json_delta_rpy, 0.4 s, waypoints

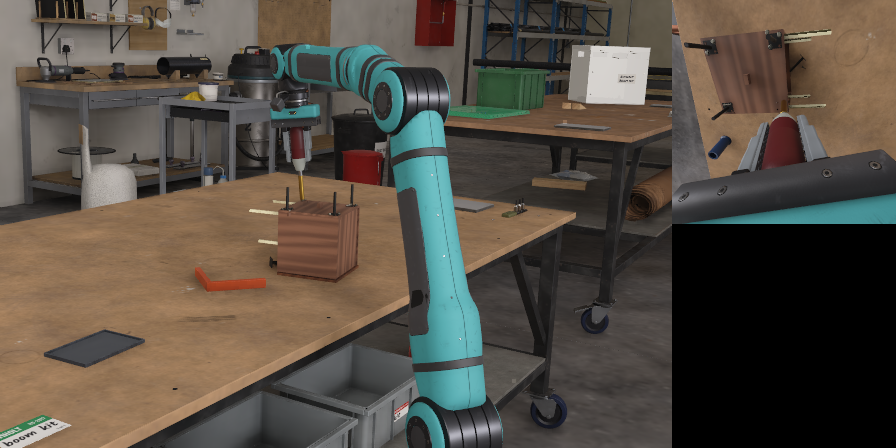R 676 -407 263, -9 -5 -99, 93 34 -11, 35. Base. Camera -501 1337 555, 51 -83 -21, -85 -53 3

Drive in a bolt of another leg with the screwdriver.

{"arm": {"position": {"x": -9.0, "y": -5.4, "z": 0.3}, "rotation": {"roll": 2.6, "pitch": -4.9, "yaw": 6.0}, "grip": 0.00}, "base": {"forward": 0.0, "left": 0.2, "turn_left": 0.0}}
